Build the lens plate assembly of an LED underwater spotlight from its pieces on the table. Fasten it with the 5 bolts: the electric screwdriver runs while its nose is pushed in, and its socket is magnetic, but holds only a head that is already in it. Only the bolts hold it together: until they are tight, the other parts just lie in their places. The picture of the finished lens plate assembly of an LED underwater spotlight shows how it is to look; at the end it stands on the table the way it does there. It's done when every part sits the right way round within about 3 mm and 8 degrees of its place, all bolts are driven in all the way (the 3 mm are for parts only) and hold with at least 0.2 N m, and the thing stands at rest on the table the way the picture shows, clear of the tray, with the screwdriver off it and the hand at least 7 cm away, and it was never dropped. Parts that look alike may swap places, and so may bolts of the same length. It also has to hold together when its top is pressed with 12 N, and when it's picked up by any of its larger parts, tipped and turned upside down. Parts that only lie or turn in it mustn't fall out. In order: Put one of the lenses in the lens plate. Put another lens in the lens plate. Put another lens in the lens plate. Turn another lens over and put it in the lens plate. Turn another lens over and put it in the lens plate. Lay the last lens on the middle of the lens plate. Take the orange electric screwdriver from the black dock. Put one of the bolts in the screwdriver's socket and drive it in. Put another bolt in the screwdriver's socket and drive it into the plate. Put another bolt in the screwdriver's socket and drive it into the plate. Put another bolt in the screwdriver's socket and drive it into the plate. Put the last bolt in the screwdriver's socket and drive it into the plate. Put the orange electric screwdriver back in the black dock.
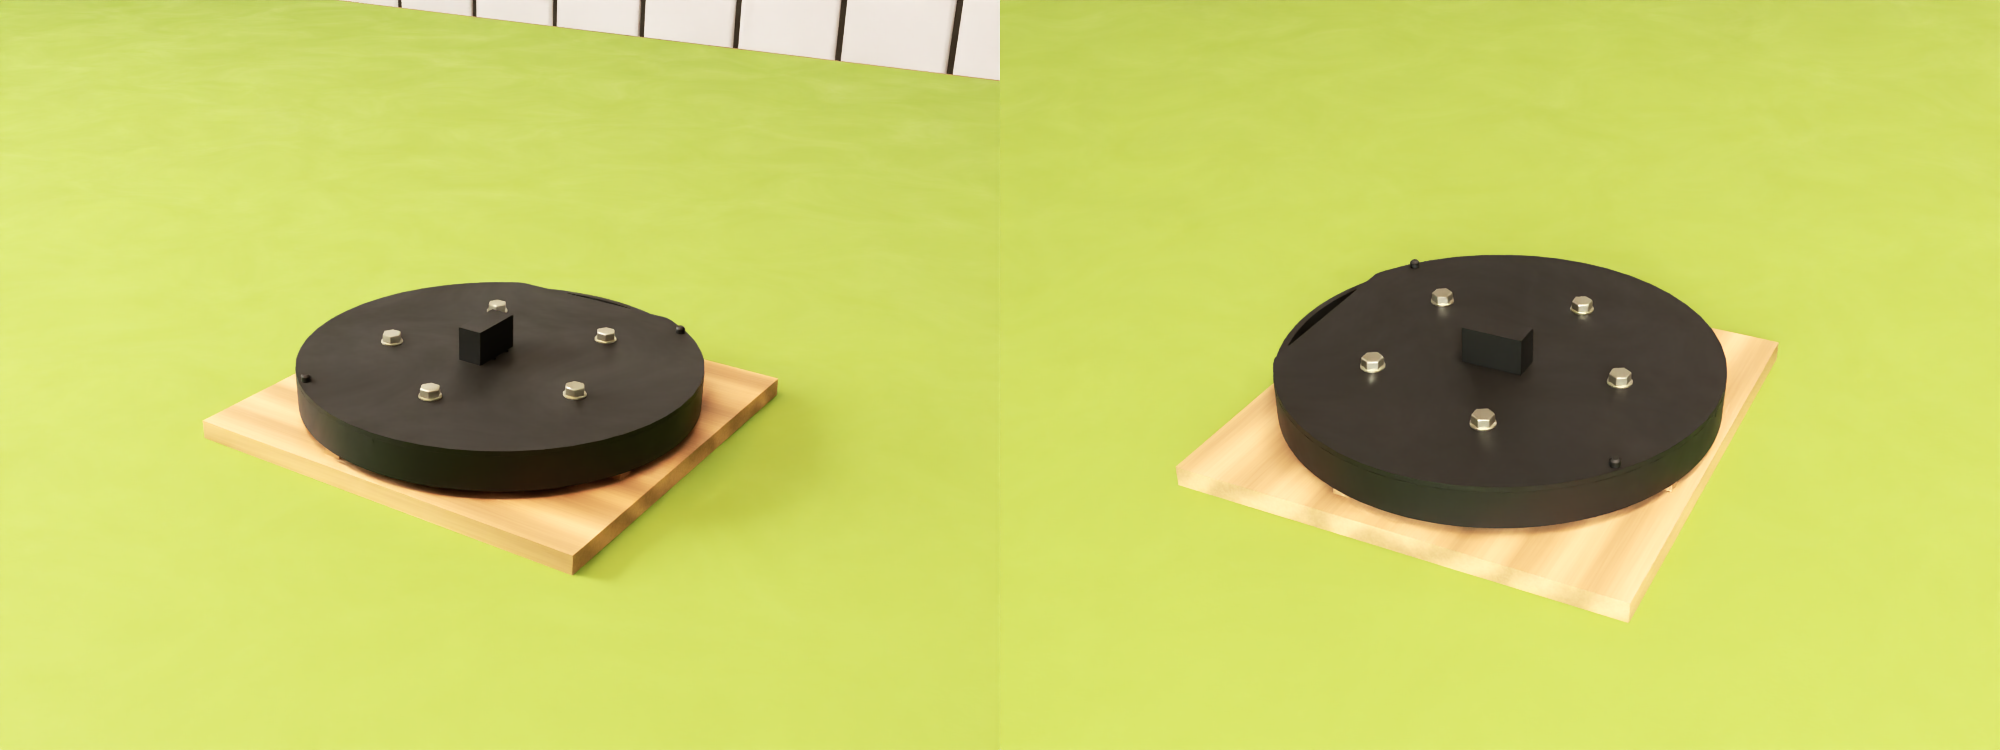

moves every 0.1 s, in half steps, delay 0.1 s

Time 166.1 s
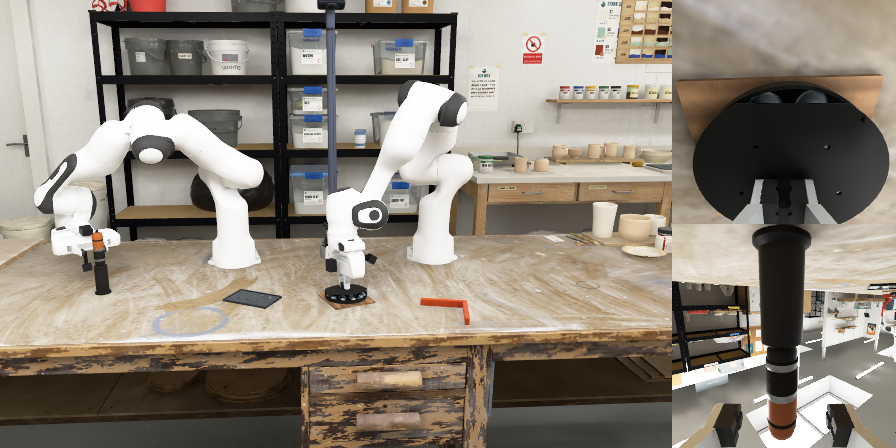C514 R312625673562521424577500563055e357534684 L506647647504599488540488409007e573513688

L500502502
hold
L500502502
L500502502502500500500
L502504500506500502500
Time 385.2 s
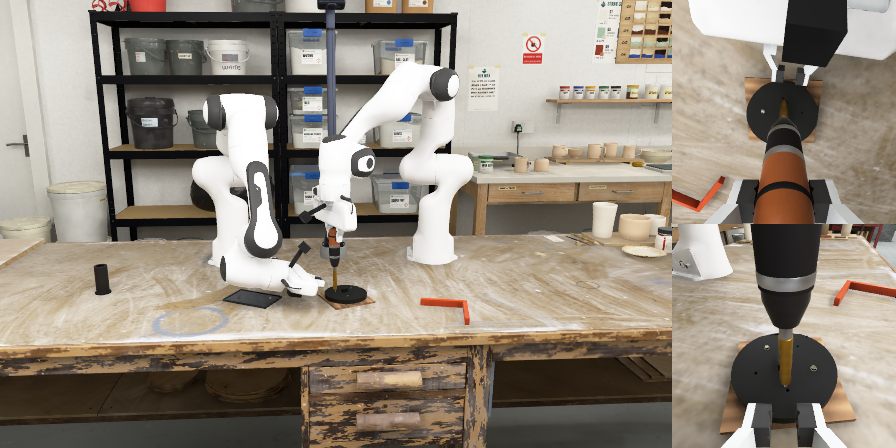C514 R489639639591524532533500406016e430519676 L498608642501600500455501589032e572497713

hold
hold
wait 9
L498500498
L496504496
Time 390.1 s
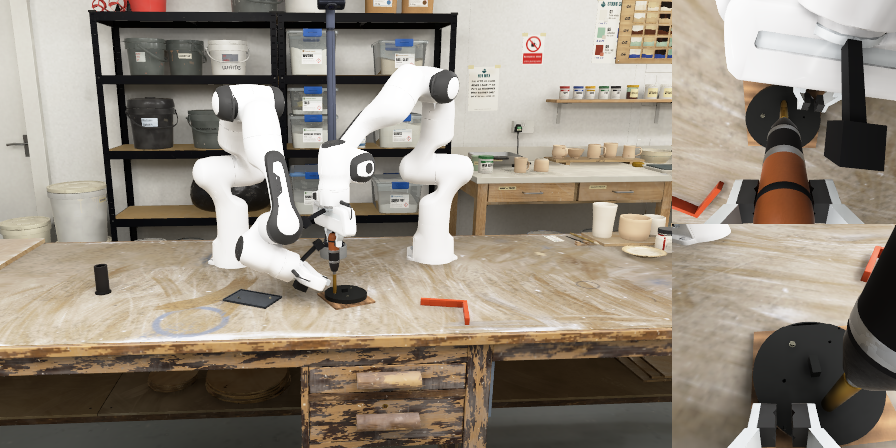C514 R494643650584545529533499405010e434512684 L498612641501600500455501589032e572499710

R512514505500500502500
R508514503 L502510500
R506512502e512508499
R504508502 L502510500
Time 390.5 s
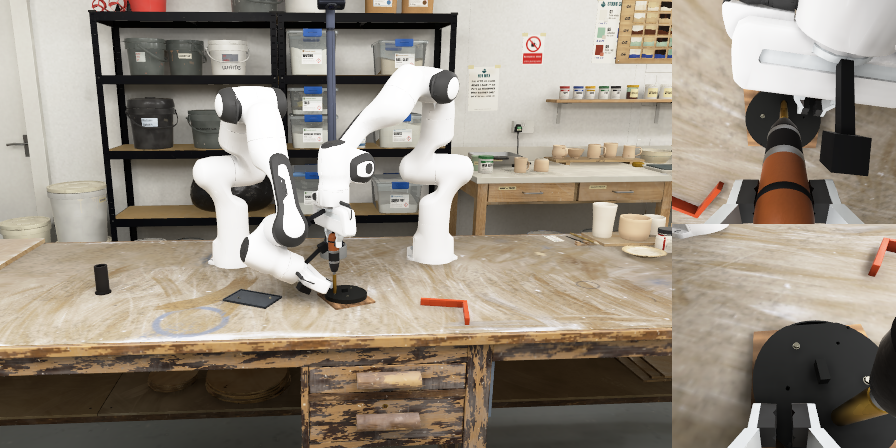C514 R496646651584547529533500405010e436514684 L498612641501600500455501589032e572499710

R502506500
hold
R498504500
hold
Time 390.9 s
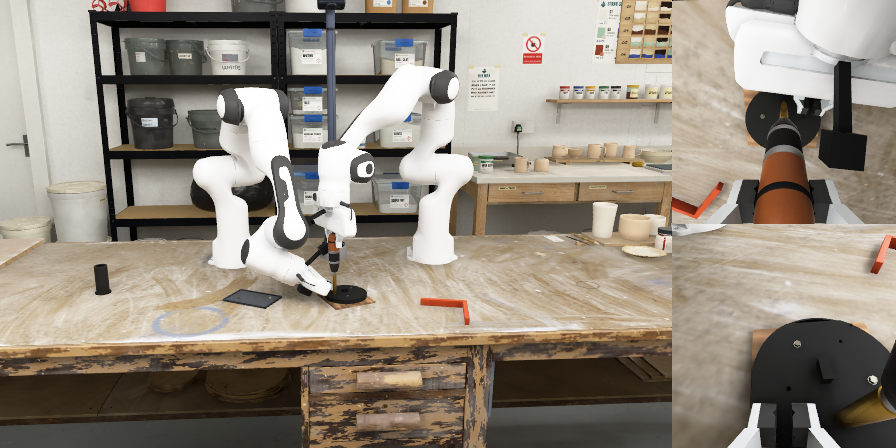C514 R496647651584547529533500406010e438515684 L498612641501600500455500589032e572499710

R500504500
R502504498
hold
R500504500
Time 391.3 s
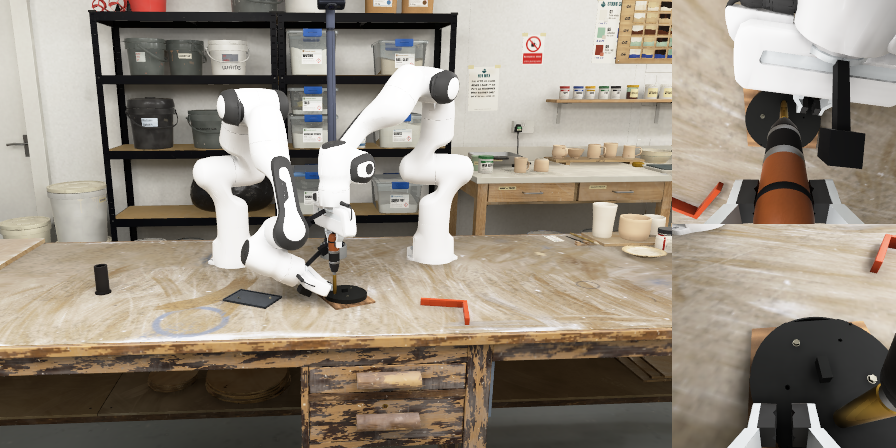C514 R496647651584546529533500405010e438515683 L498612641501600500455501589032e572499710

hold
hold
hold
hold
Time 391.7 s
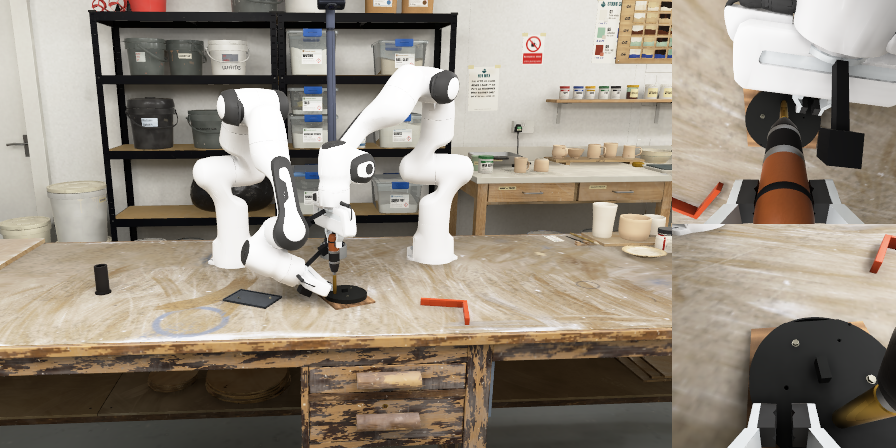C514 R496647651584546529533500405010e438515683 L498612641501600500455501589032e572499710

hold
hold
hold
hold
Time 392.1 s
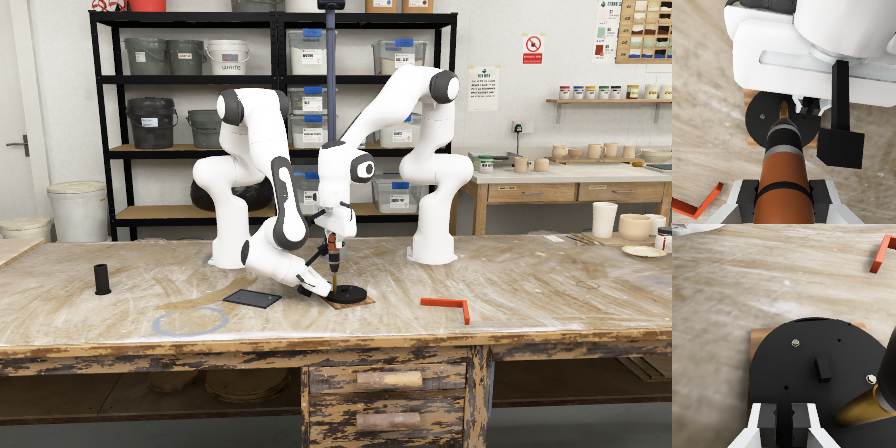C514 R496647651584546529533500405010e438515683 L498612641501600500455501589032e572499710

hold
hold
hold
hold
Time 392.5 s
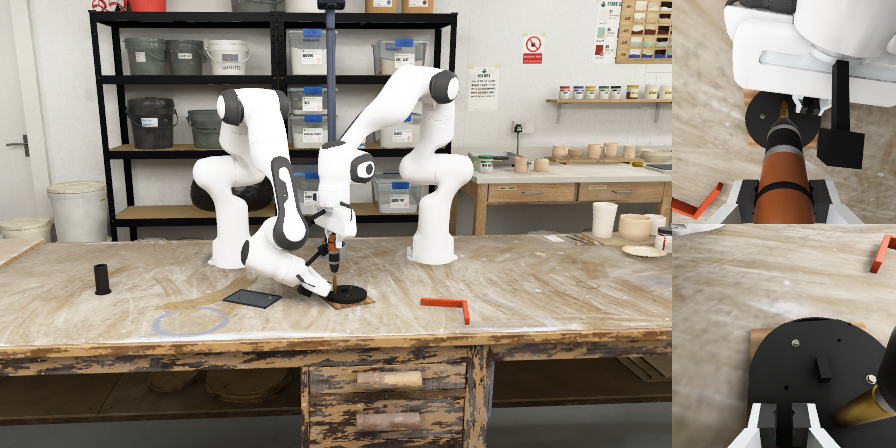C514 R496647651584546529533500405010e438515683 L498612641501600500455501589032e572499710

hold
hold
hold
hold
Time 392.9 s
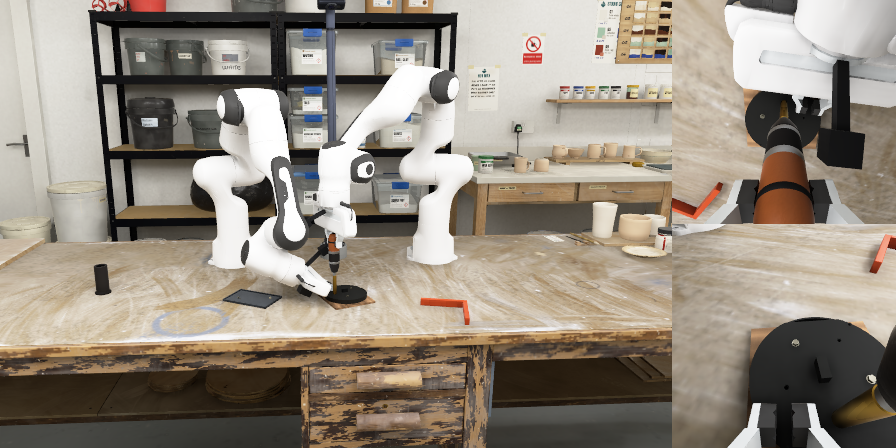C514 R496647651584546529533500405010e438515683 L498612641501600500455501589032e572499710

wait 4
L500506500
L500502500
R500506502 L500498500
L502496502
L502492500
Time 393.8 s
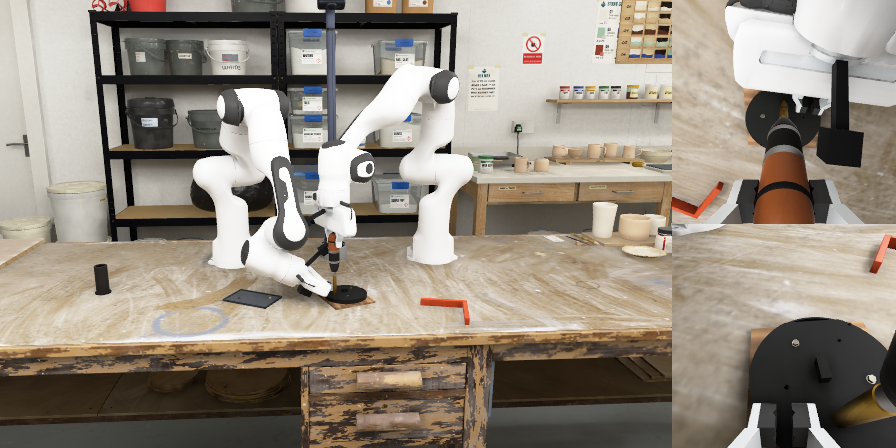C514 R496647651584546529533500405010e438515683 L498612641501600500455500589032e572499710

L502484500
L500476498
L498472498
L498478500
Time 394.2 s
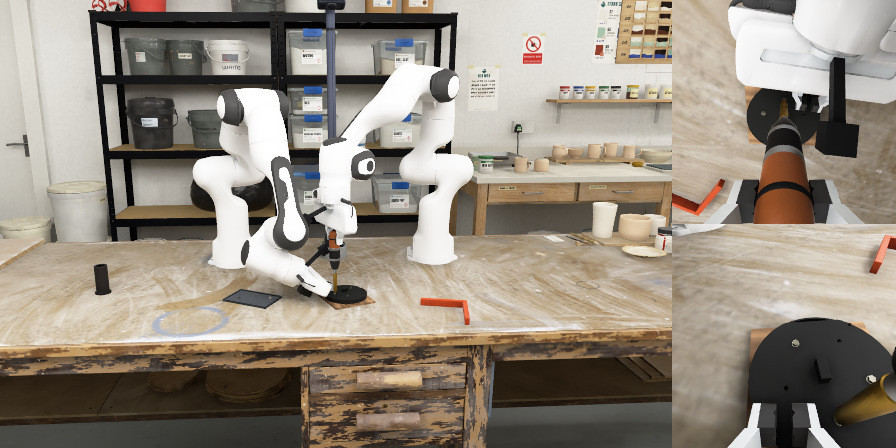C514 R496647651584546529533500405010e438515683 L498609641501600500455501589032e572498712

hold
hold
L500498500
hold
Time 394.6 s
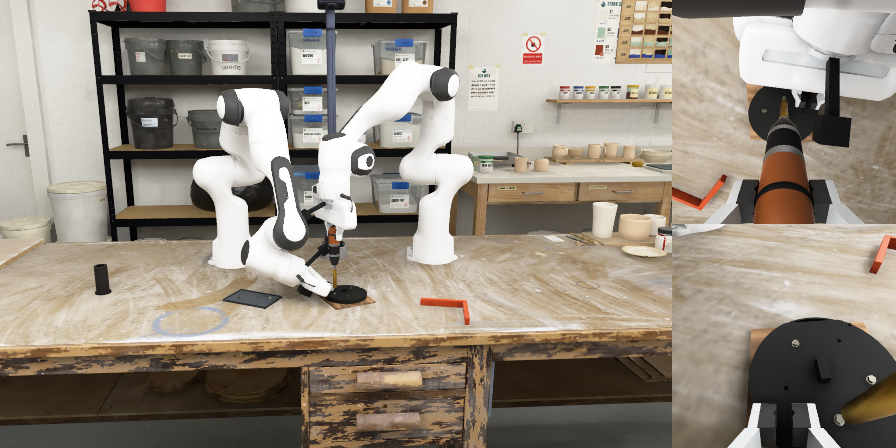C514 R496647651584546529533500405010e438515683 L498607641501600500455501589032e572497713

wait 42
R498500502 L500494500
R494492500 L500484500
R488476497500500502500 L502466500
R478456493498500504500 L508450503
R466454492493498514500 L522448505
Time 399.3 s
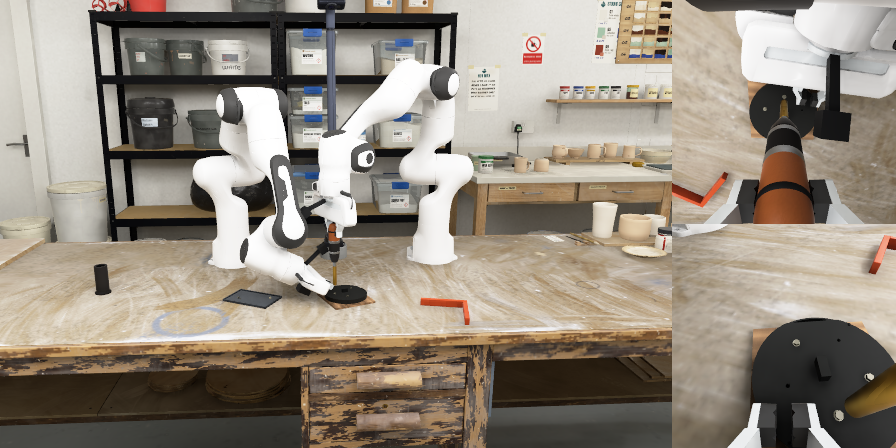C514 R495645651584547529533500405010e437514684 L498604641501600500455501589032e573496715

R452472493490494527500 L544458509
R444490494485486539500 L567468512
R440502494481480547500 L587468516
R438506494477474547500 L591470516
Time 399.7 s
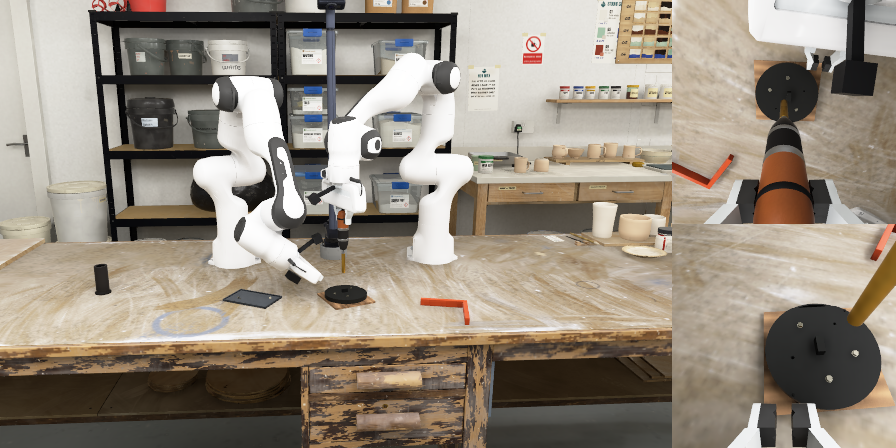C514 R486639649573562528537500407010e433505693 L507595643501600500455501589032e576493726

R436506494477470545500 L583478513
R434504494475464539500 L563486510
R438502494476458535500 L544490507
R438506494476456531500 L522494503
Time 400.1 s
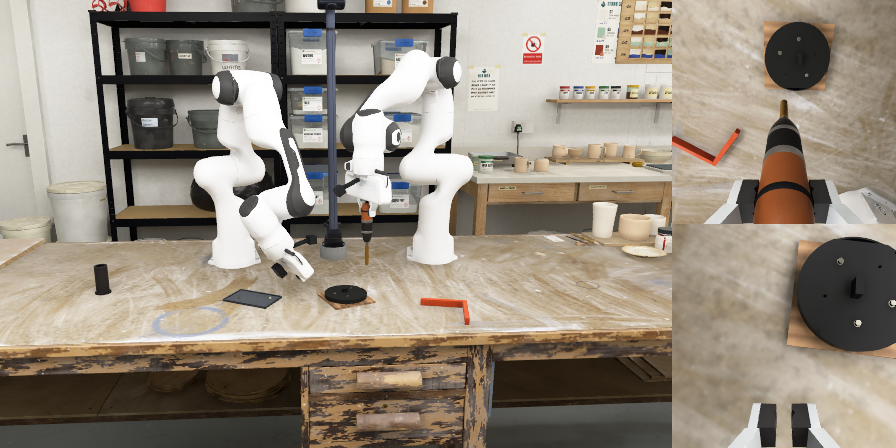C514 R473640648545585529555499417010e432501700 L523590646500600500455501589032e579490740

R442506494476454525500
R444506494477450521500 L502498500
R448504493479448517500
R450504493479448513500
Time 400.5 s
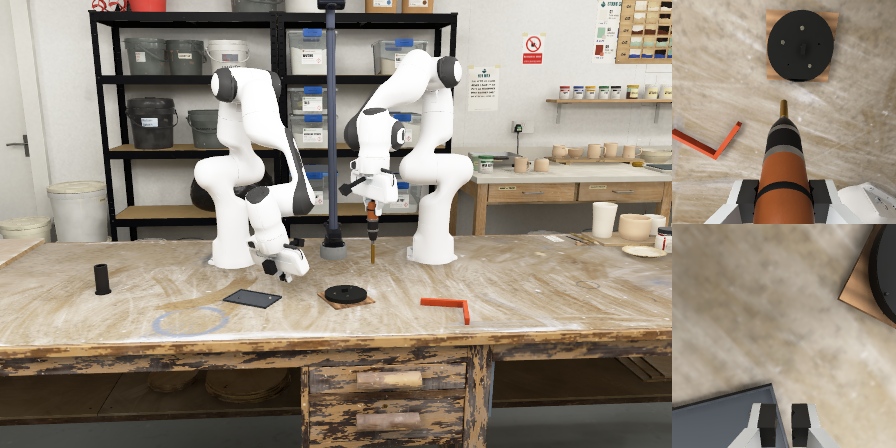C514 R461641647520595524580498440010e431500703 L526590646501600500455501589032e580490742

R452504493481448511500
R456504493484446507500
R460502495484444505500
R460502497486446503500
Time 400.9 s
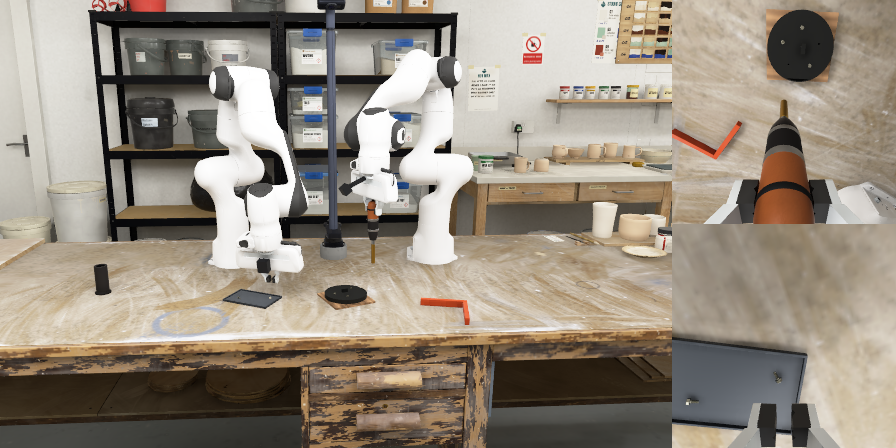C514 R451641645506599516597499474010e429499704 L526590646501600500455501589032e580490742

R462500498488446501500
R462500498490446499500
R464498496490446499500
R466500496492446499500
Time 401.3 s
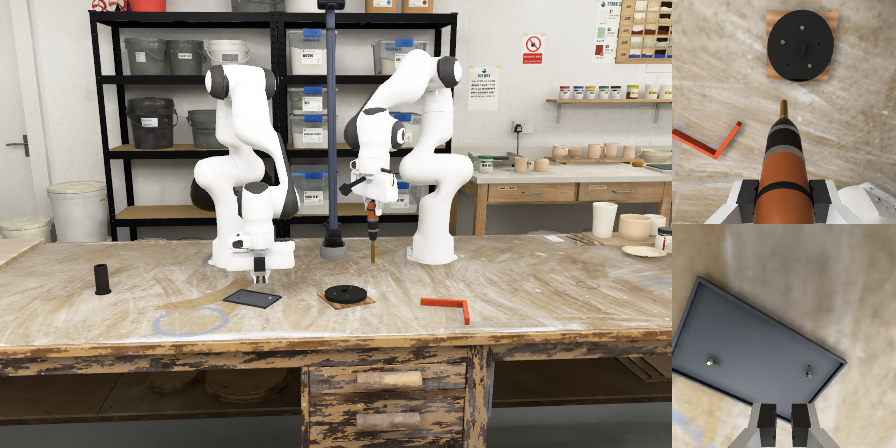C514 R443641645500600508599499515010e426497705 L526590646501600500455501589032e580490742

R468500496494446498500
R468502498494446498500
R468502498496444498500
R470506496496446498500
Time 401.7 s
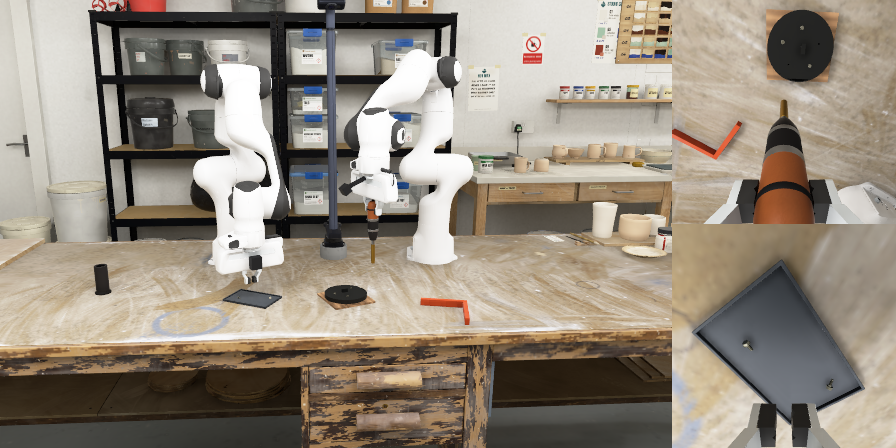C514 R436641644500600502585499553010e423497704 L526590646501600500455501589032e580490742

R474508496498452498500
R478516501500464500500
R484524501500478500500
R492530501500488500500
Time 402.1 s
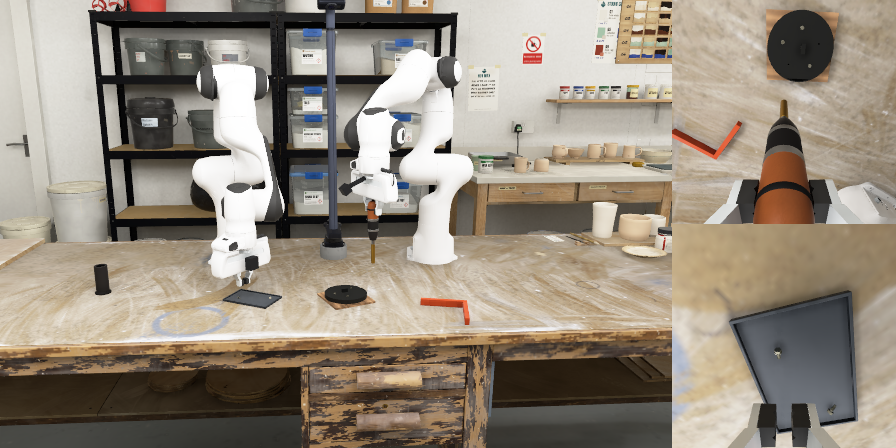C514 R430643644500600501561499579010e420497702 L526590646501600500455501589032e580490742

R496528500
R500520500e513512481
hold
hold
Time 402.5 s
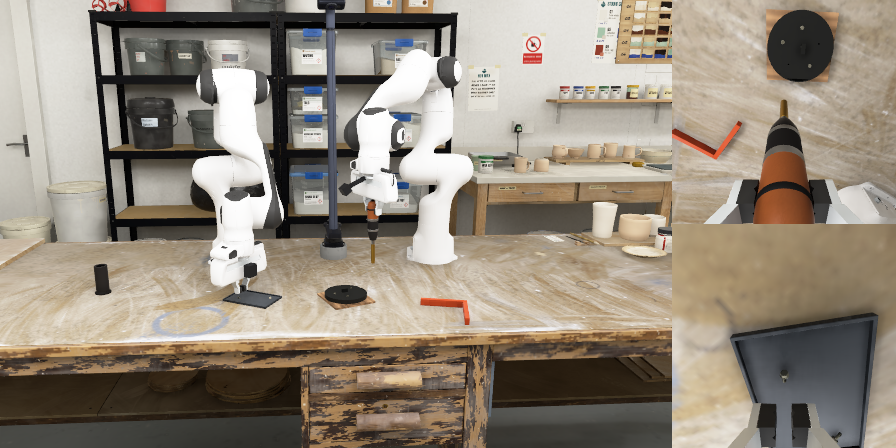C514 R429648644500600501557499582010e422501696 L526590646501600500455501589032e580490742

hold
R500500500
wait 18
R500500500500504500500
R502500500500512500500
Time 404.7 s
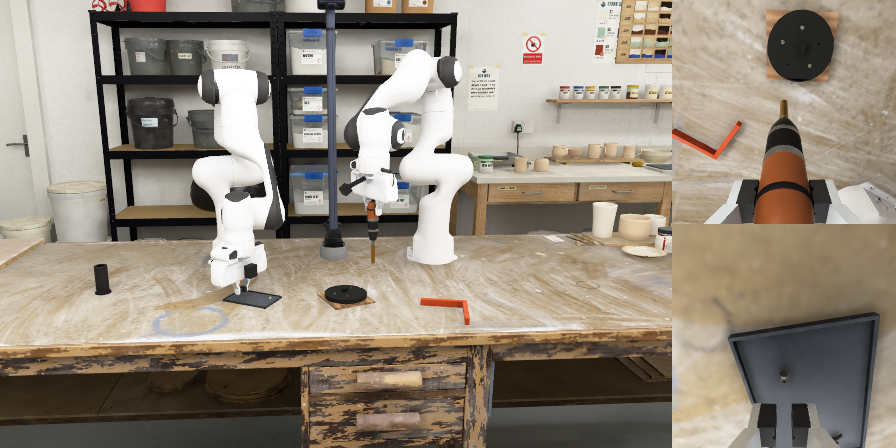C514 R429649644500600501557499582010e422501696 L526590646501600500455501589032e580490742

R506500502498524500500
R510498503500538500500
R512498505500550500500
R512498503500556500500
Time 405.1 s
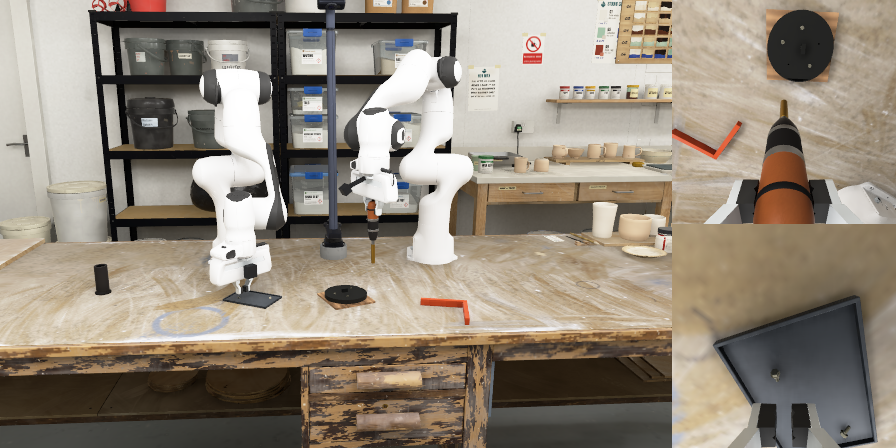C514 R431648644500600500573499568010e424501697 L526590646501600500455501589032e580490742

R512500505500556500500
R512500503500556500500
R512500503500556500500
R512498503500556502500
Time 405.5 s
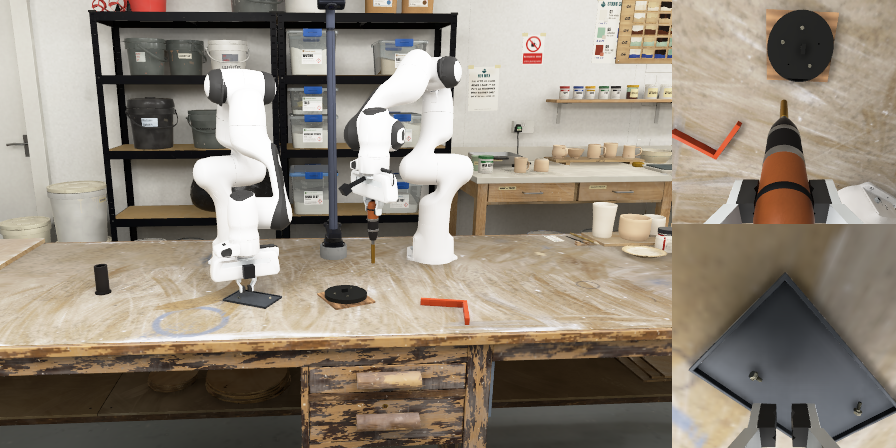C514 R433648645501600500595499532010e427501698 L526590646501600500455501589032e580490742

R512498503500556502500
R512498503500556500500
R512500503500556500500
R512498501500554500500
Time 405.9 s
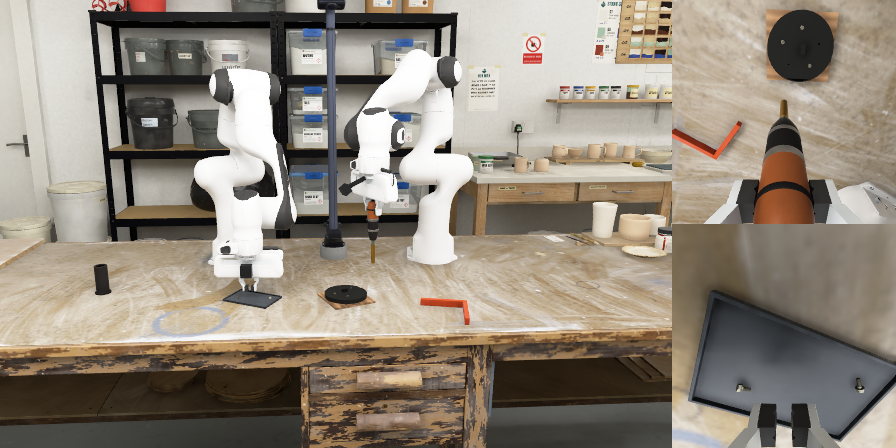C514 R436648645501600500600499490010e430501700 L526590646501600500455501589032e580490742

R512500501500554500500
R512500501500556500500
R514500503500556500500
R514498503500556500500
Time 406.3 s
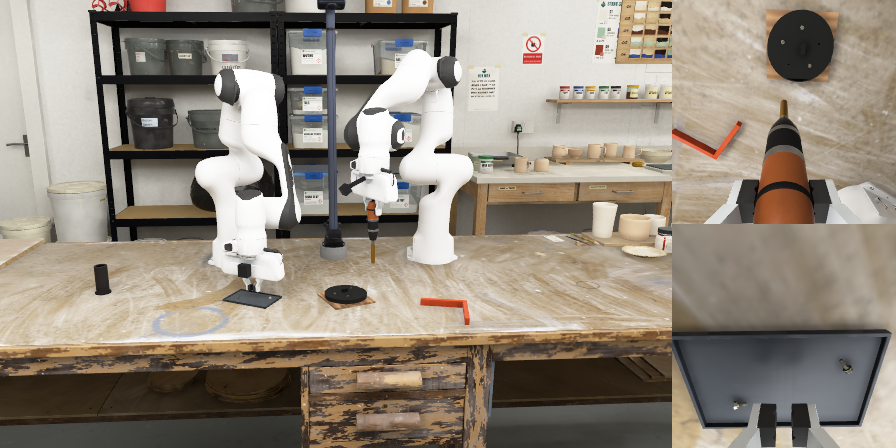C514 R438648645501600500587499451010e434501701 L526590646501600500455501589032e580490742

R512498503500554500500
R510498501500554500500
R510498501500556500500
R512498503500556500500e523504514
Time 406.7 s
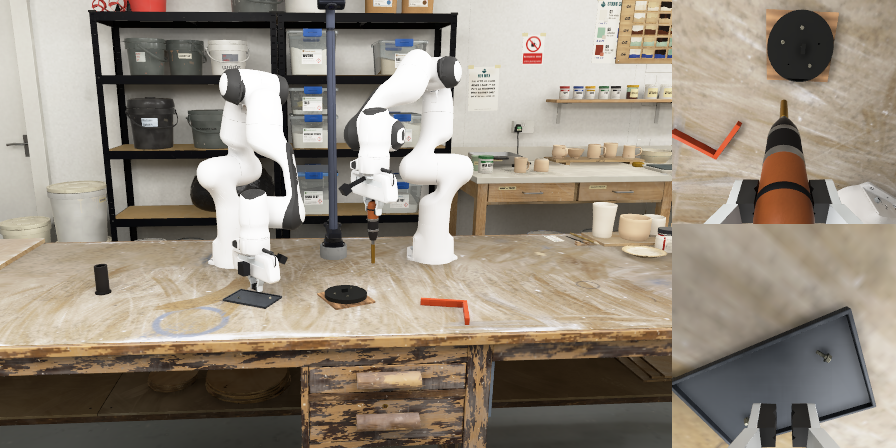C514 R441647646501600499561499420010e437501703 L526590646501600500455501589032e580490742

R514500503500556500500
R514500501500556500500
R512498503502556500500
R512498503502554500500
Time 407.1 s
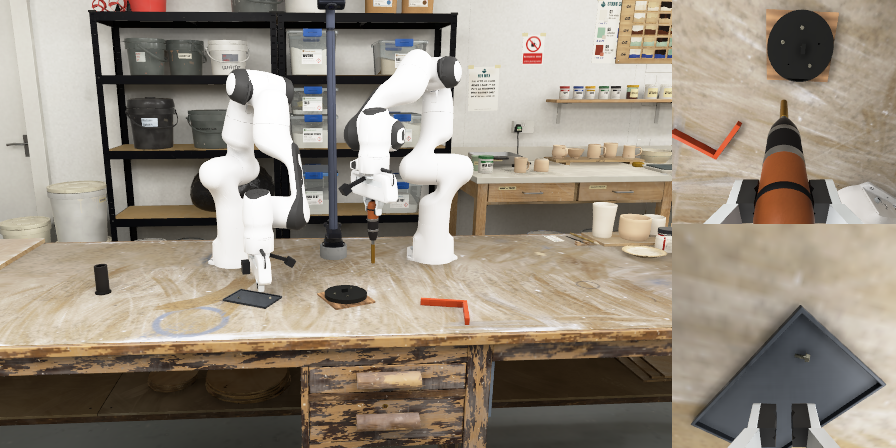C514 R443647646501600499523499403010e441502705 L526590646501600500455501589032e580490742

R512498503500554500500
R512498503500556500500
R510496503500554500500
R510498501500548500500
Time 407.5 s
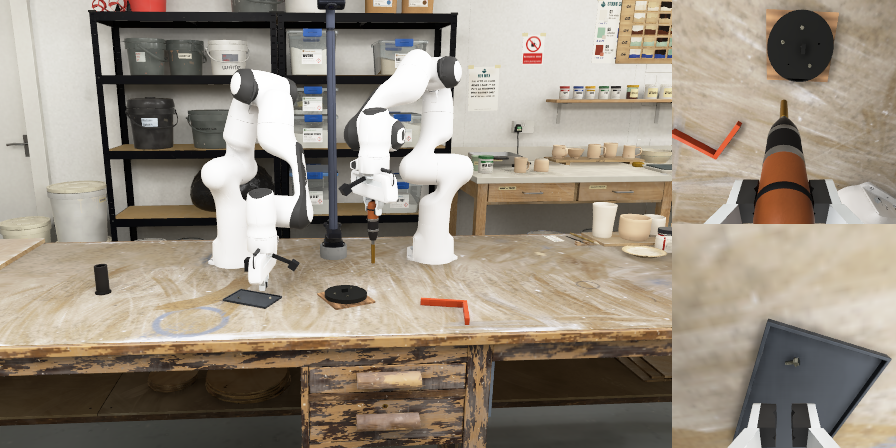C514 R446647647501600500482500402010e444503708 L526590646501600500455501589032e580490742

R508502503500536500500
R506508502500520500500
R502510502500508500500
hold
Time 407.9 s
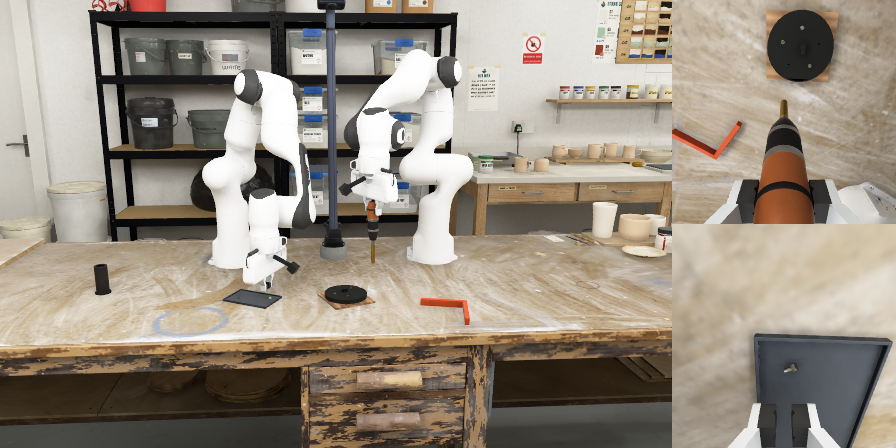C514 R447648647501600500460500408010e446503709 L526590646501600500455501589032e580490742

hold
R500500500
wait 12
R500500500500500500505
R502500500500494500500
R502500500500484500500
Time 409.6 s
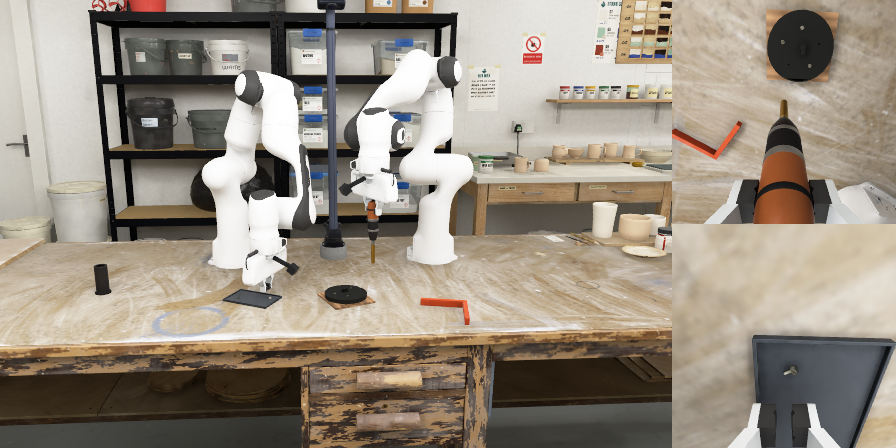C514 R447648647501600500460500408010e447504708 L526590646501600500455501589032e580490742

R502500500500468500500
R500500498500454500497
R500500498500448500500
R500500498500446500500
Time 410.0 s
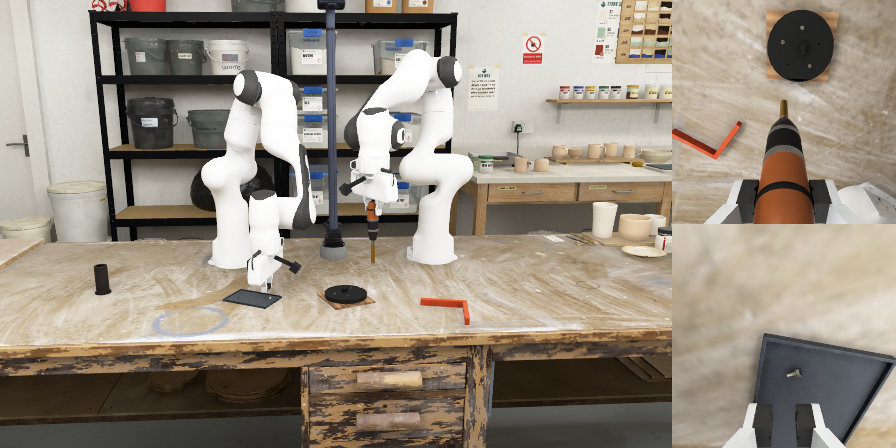C514 R447648647501600500480500402015e446504708 L526590646501600500455501589032e580490742

R500500500500446500500
R502500500500444500500
R502500500500444500500
R502500498500446500500
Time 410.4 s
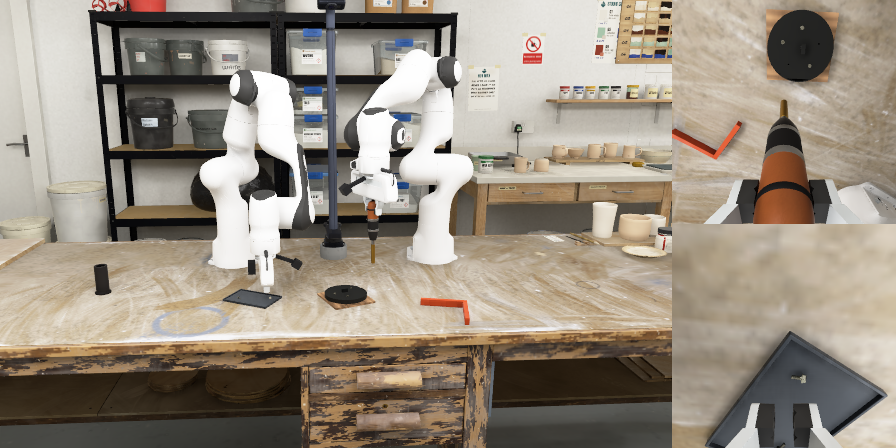C514 R448648647500600500521500402012e443503706 L526590646501600500455501589032e580490742

R502500498500446500500
R502498498500446500500
R500498500500446500500
R500498500500446500500
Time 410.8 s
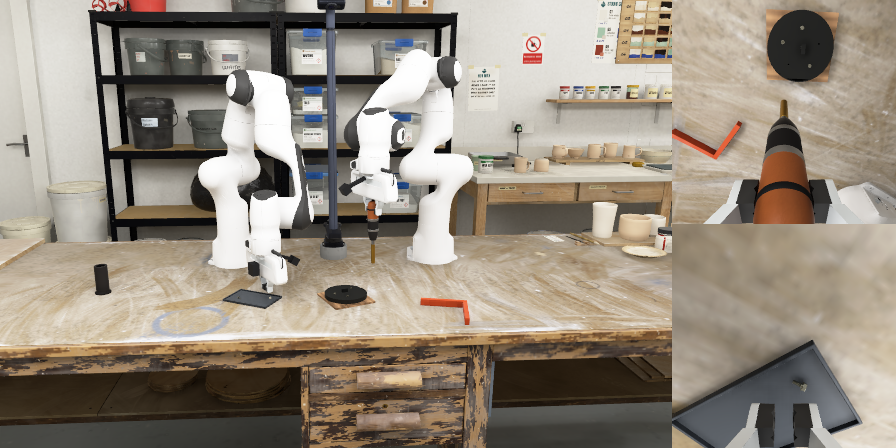C514 R448648647500600500558500418012e441503705 L526590646501600500455501589032e580490742

R500500500500446500500e494500496
R502500500500446500500
R500502500500446500500
R500500498500446500500
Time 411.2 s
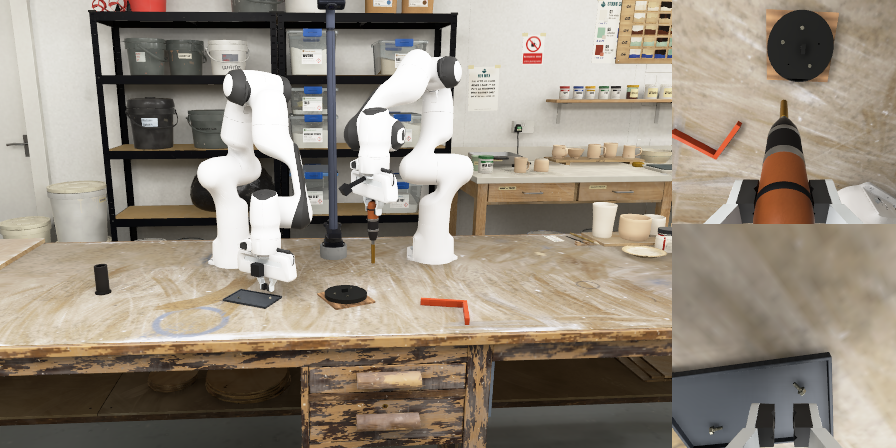C514 R448648647500600500585500448012e439502704 L526590646501600500455501589032e580490742

R500500500500446500500
R500498500500446498500
R500500500500446498500
R500500498500446500500
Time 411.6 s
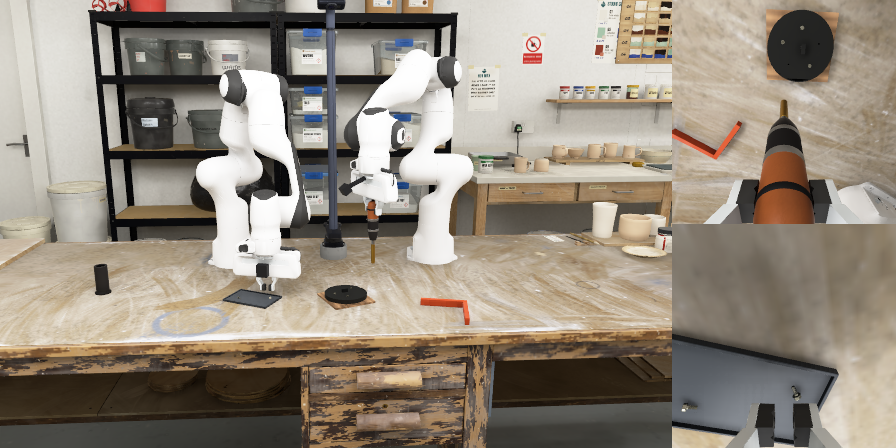C514 R448648647500600500599500486012e436502702 L526590646501600500455501589032e580490742

R500500500500444500500
R500498500500446500500
R502498500500446500500
R502498498500446500500
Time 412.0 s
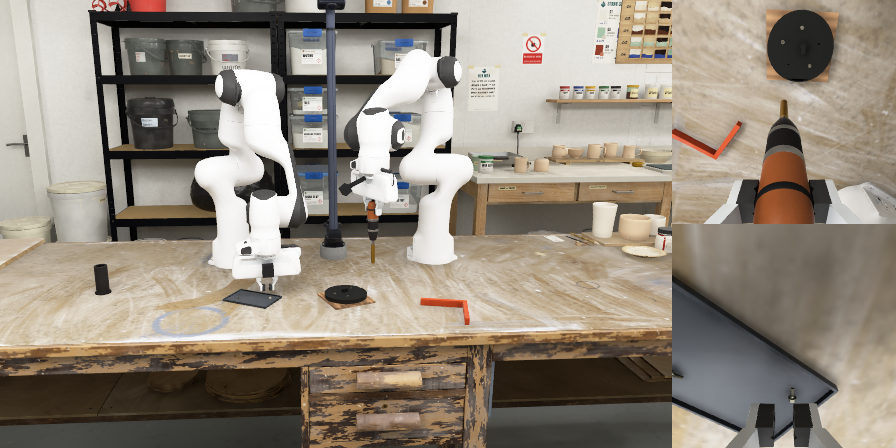C514 R448648647500600500597500526012e434501701 L526590646501600500455501589032e580490742

R502498498500446500500
R500498500500446500500
R500498500500446500500
R500500500500446500500
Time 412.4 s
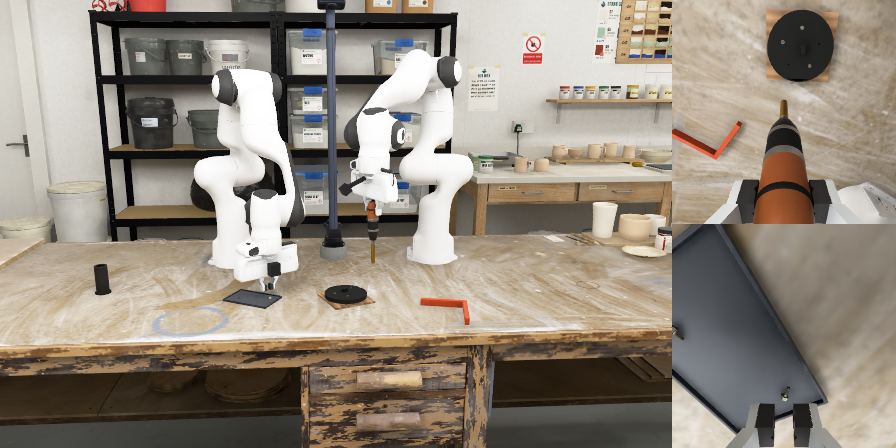C514 R449648647500600500578500562012e431501700 L526590646501600500455501589032e580490742

R502500498500446498500
R500500498500446498500
R500500498500446500500
R502498498500446500500e496500498
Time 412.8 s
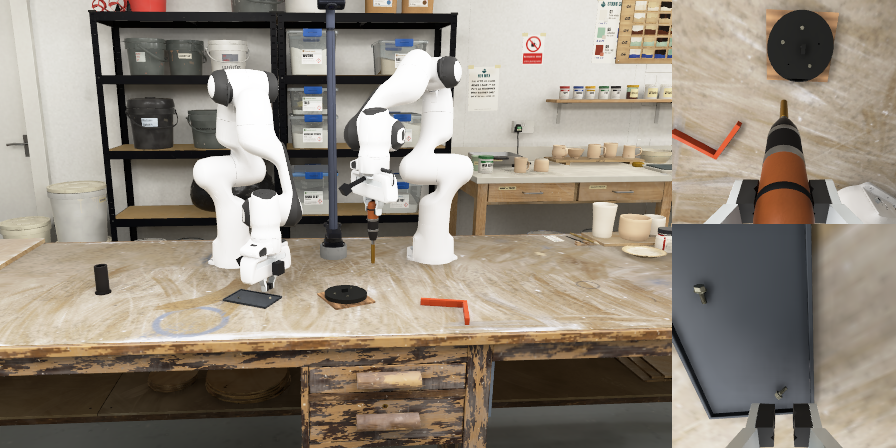C514 R448648646500600500547500588012e429501699 L526590646501600500455501589032e580490742

R502498498500446500500
R502498498500446500500
R500500500500446500500
R500500500500446500500
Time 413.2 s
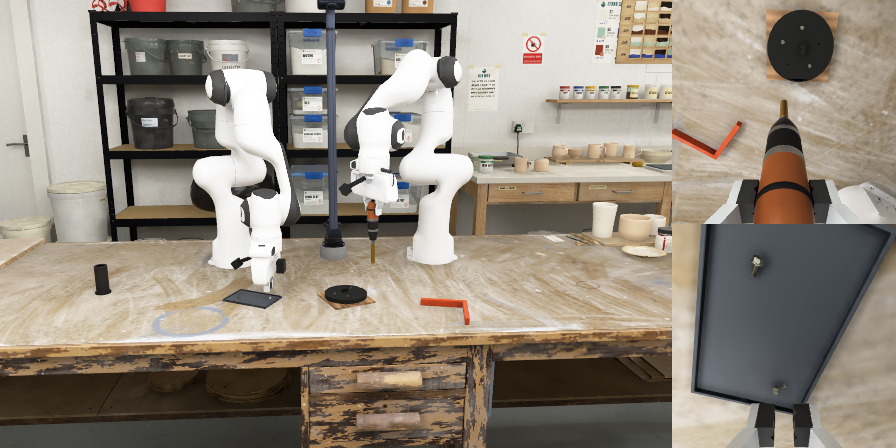C514 R449647646500600500509500600012e427501698 L526590646501600500455501589032e580490742

R500500500500444500500
R502498498500444500500
R502498498502446500500
R502500498502446500500
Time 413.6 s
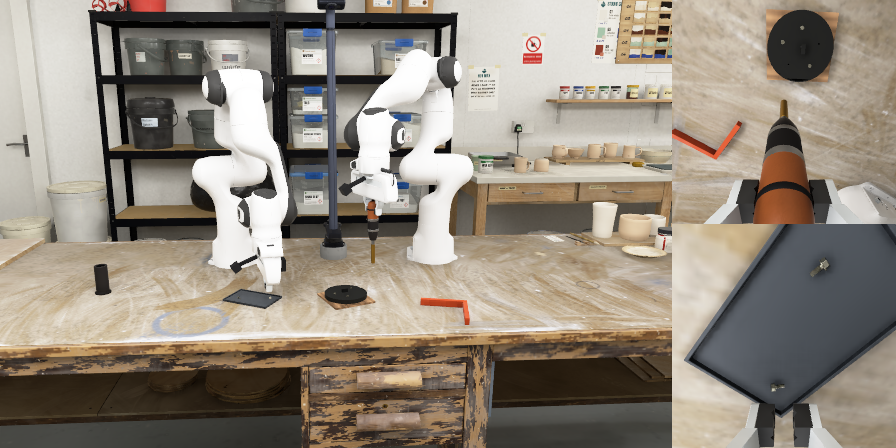C514 R449647646499600499468500595012e425501697 L526590646501600500455501589032e580490742

R500500500500446498500
R500500500500446498500
R500498498500446500500
R502500498500446500500
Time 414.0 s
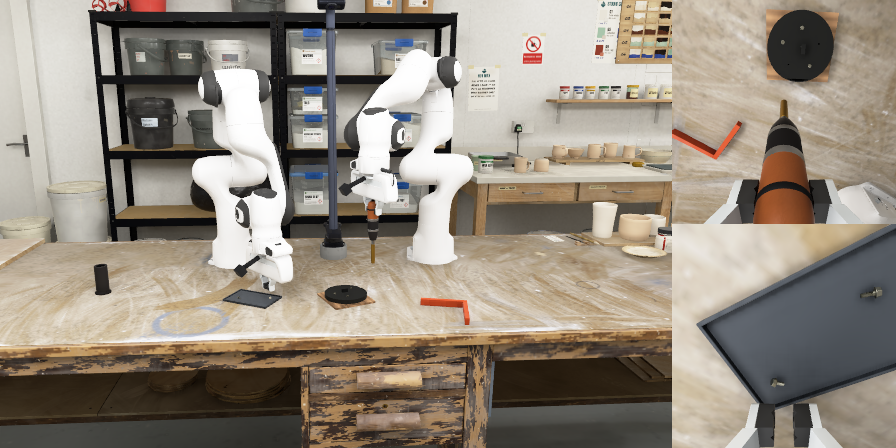C514 R449647646500600500433500574012e422501696 L526590646501600500455501589032e580490742

R502500500500446500500
R502500500500446500500
R500500500500446500500
R500500500500446500500
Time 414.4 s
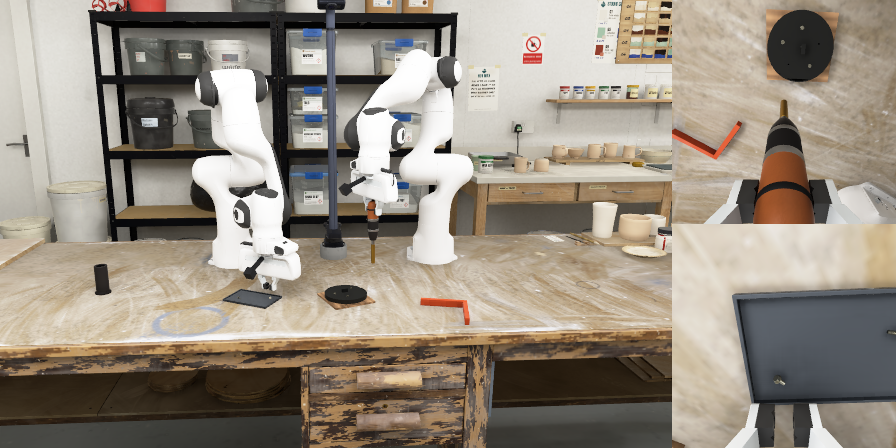C514 R449647645499600499409500542012e420501695 L526590646501600500455501589032e580490742

R500500500500446498500
R502498498500446498500
R500500500502450500500e496500498
R500502500500458500500
